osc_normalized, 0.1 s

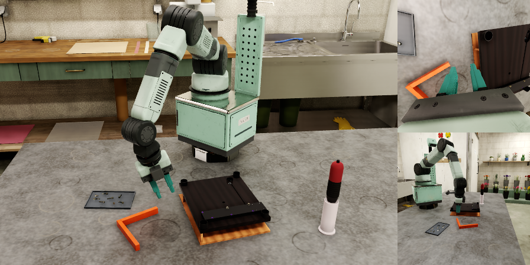R 435 133 83, -30 9 -95, -80 52 31, 32. Camera 1141 840 712, -71 -58 -40, -63 78 0

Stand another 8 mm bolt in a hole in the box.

[0.057, -0.122, -0.017, -0.158, 0.031, 0.069, 0.32]
